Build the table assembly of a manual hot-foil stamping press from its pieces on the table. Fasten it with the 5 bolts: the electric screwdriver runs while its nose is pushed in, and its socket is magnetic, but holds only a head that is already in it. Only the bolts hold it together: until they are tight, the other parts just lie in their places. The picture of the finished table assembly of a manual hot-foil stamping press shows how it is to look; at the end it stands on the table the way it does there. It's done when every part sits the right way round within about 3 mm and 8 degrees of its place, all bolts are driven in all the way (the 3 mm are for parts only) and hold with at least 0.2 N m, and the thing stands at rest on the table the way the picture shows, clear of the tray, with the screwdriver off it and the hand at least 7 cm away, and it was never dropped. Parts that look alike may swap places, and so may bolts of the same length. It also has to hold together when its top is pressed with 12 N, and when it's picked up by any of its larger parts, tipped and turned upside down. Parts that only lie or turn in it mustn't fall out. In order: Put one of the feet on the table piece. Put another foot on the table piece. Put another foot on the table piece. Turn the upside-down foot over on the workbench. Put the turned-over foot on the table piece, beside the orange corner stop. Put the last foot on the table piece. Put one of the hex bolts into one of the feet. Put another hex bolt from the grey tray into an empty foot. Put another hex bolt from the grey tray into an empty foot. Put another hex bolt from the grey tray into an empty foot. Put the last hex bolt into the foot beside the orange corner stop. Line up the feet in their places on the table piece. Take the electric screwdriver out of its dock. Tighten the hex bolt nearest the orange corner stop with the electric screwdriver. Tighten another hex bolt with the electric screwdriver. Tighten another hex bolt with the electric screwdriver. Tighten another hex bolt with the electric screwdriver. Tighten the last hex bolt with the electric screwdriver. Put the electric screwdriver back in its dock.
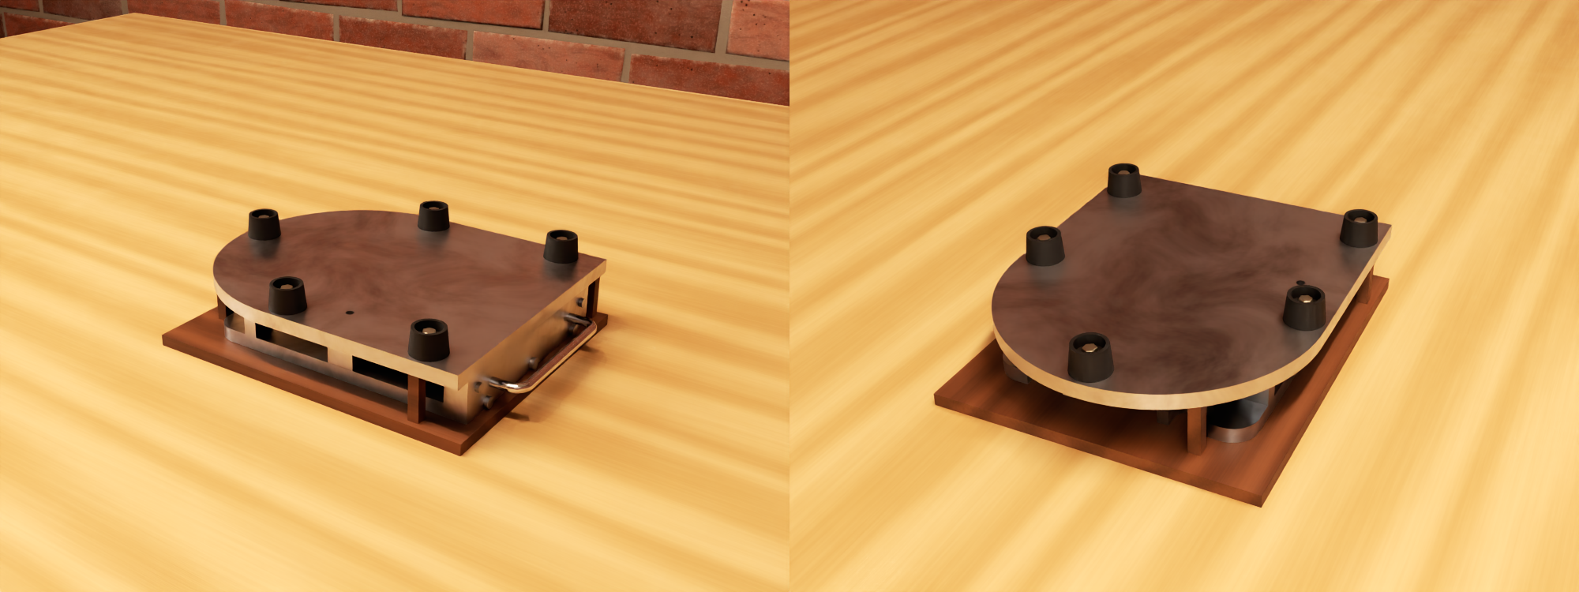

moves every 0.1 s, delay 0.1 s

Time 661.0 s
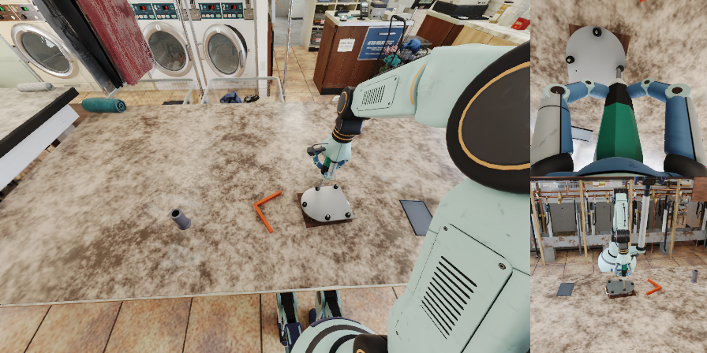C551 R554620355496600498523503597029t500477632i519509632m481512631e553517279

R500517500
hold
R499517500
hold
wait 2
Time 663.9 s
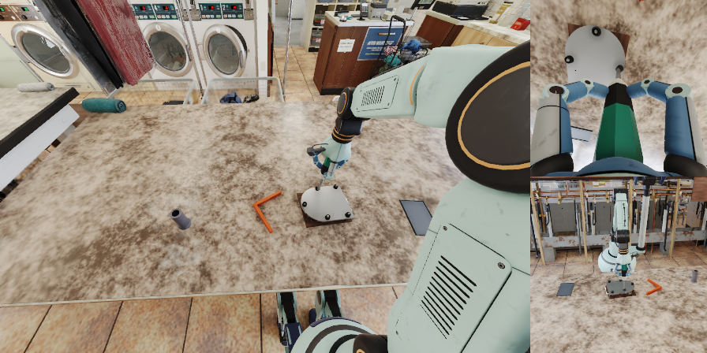C551 R554620355496600499523502597029t500477631i519509631m480512631e553517279

hold
hold
hold
hold
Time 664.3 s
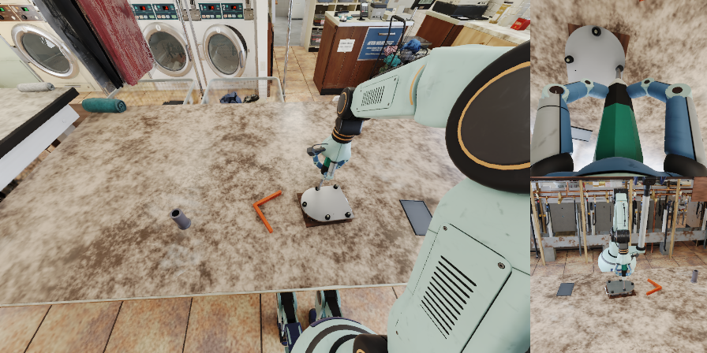C551 R554620355496600499523502597029t500477631i519509631m480512631e553517279

hold
hold
hold
hold
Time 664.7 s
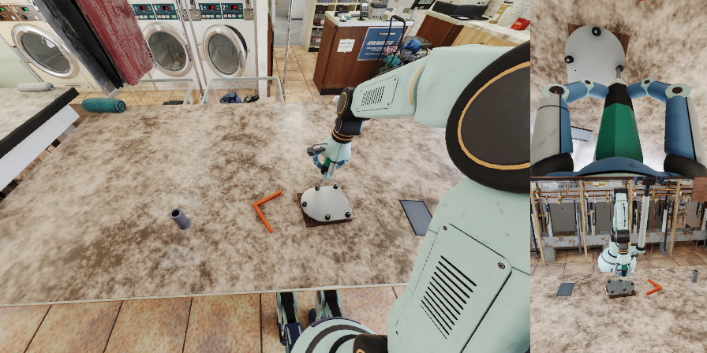C551 R554620355496600499523502597029t500477631i519509631m480512631e553517279

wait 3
R499517500
hold
R499517499
hold
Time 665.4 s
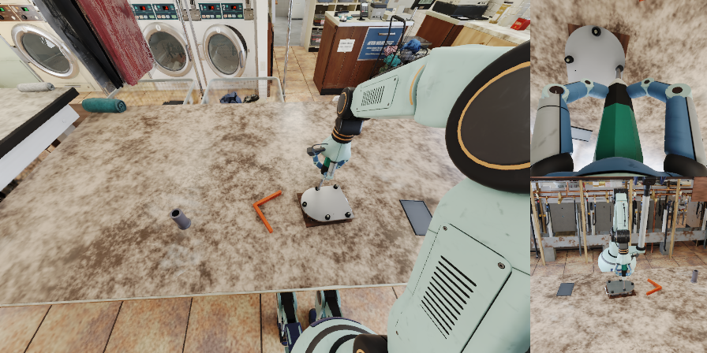C551 R554620355496600499523502597029t500477631i519509631m480512631e553517279

R500517499
hold
hold
R500517500
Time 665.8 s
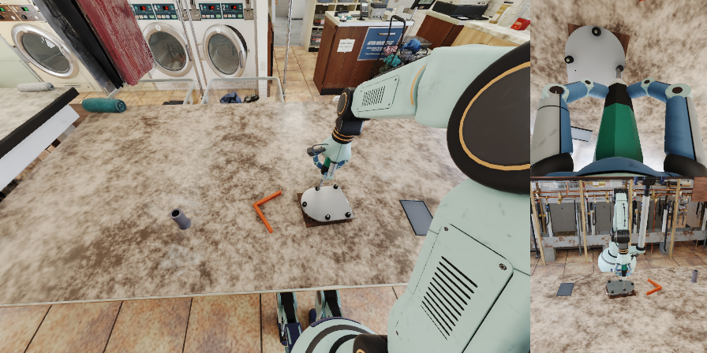C551 R554620355496600499523502597029t500477631i519509631m480512631e553517279

hold
R499517500
hold
hold
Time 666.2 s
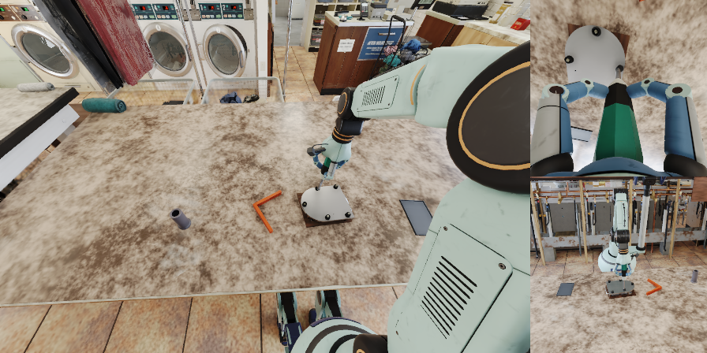C551 R554620355496600499523502597029t500477631i519509631m480512631e553517279

hold
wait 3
R499510499
R499500499
R500495499
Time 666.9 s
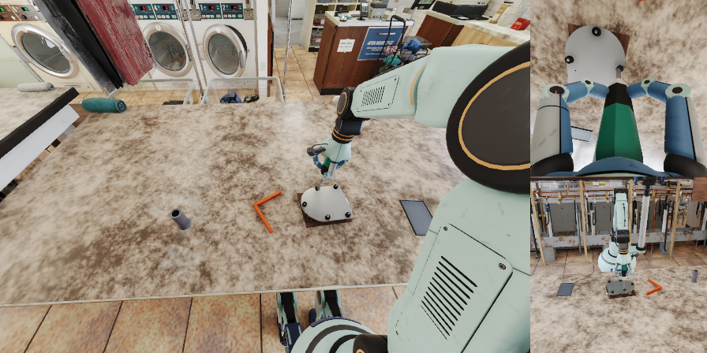C551 R554619355496600499523502597029t500477631i519509632m480512631e553517278

R500494499
R500497500i474487478
Rm524486480
hold
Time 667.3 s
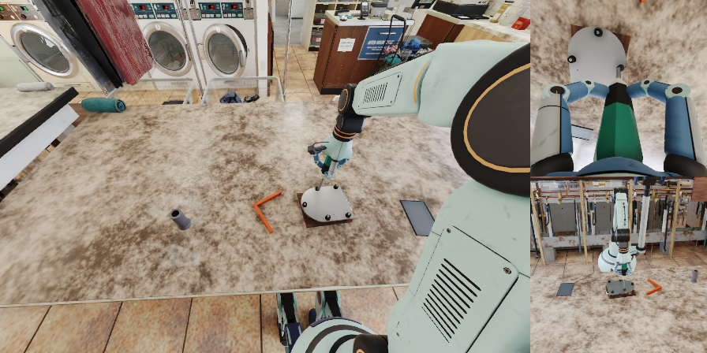C551 R554618354496600498523503597029t500477632i519509632m480512631e553516277

hold
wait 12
R499499500
hold
hold
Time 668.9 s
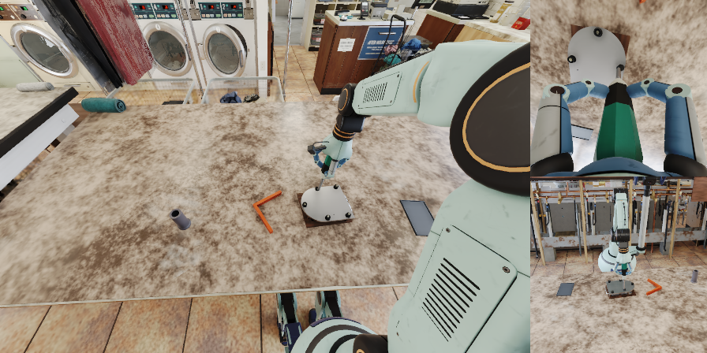C551 R554618354496600498523503597029t500477632i519509632m480512631e553516277

R500500500
R500501500
R499501500
R499501500
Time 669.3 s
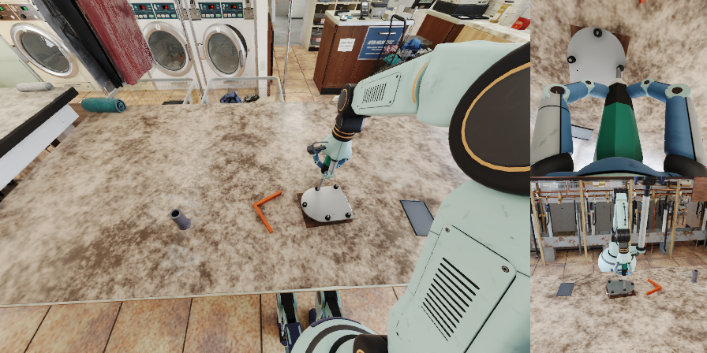C551 R554618354496600498523503597029t500477632i519509632m480512631e553517278

hold
hold
Ri474486478
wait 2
R500501500
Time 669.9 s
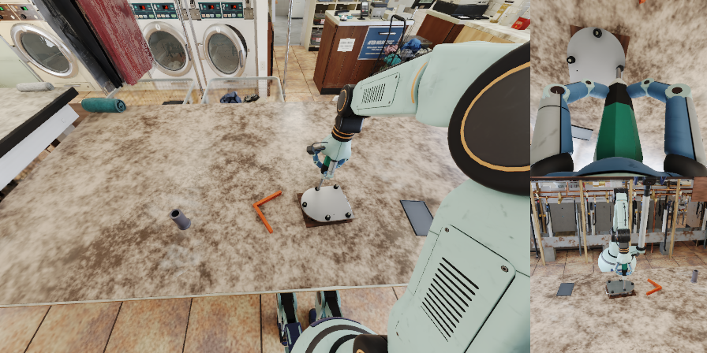C551 R554618354496600498523503597029t500477632i519509632m480512631e553517278

R500502500
R500503500
R501503500
R501503500
R500504500
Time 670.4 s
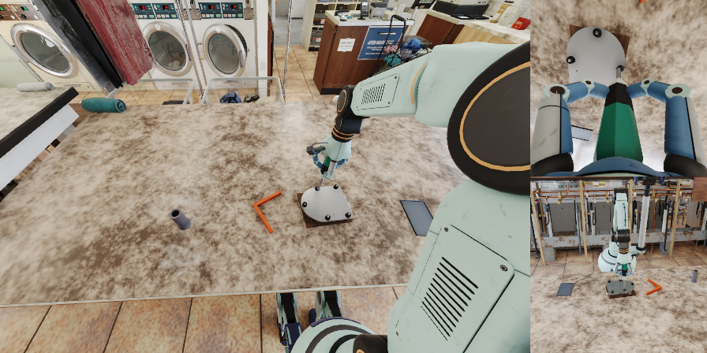C551 R554619355496600498523503597029t500477632i519509632m481512631e553517278

hold
R500504500
R500504500
hold
